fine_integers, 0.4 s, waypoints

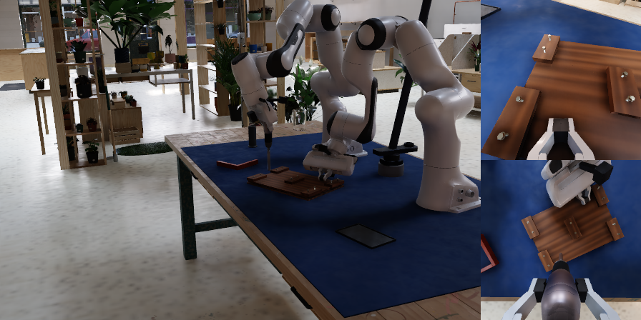R 502 -70 231, -37 0 -93, 0 100 0, 34. L 314 14 30, 65 49 -58, 60 -80 0, 0. Camera 1181 1678 610, -30 -92 -26, -95 32 -3
50166,-6972,23135,51,-27637,36,3399,31379,1367,2995,-24290,-8174,-12510,0

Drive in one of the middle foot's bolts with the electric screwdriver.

44200,-2538,23174,119,-27636,28,0,31348,1506,2604,-24306,-8161,-12463,21
